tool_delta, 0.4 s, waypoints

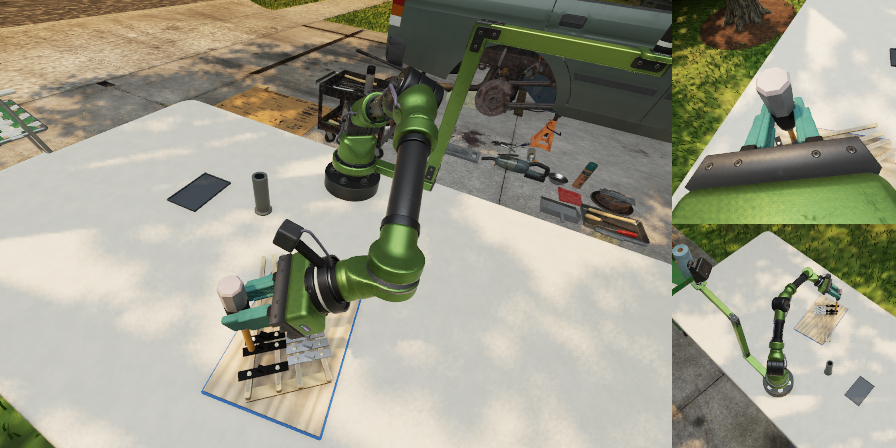R -102 375 214, -86 50 2, -1 -6 100, 29. Camera 562, 6 69 72, 100 -8 0

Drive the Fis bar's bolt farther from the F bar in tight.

R494500503500500500471
